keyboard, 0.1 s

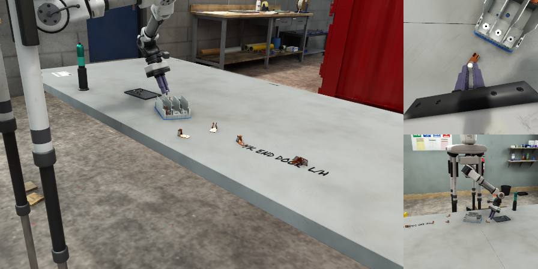R -141 407 1474, 37 90 -23, -50 -1 -87, 11. Base. Camera 1210, 2 38 92, 100 -4 0

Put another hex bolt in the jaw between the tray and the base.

> f3 x10
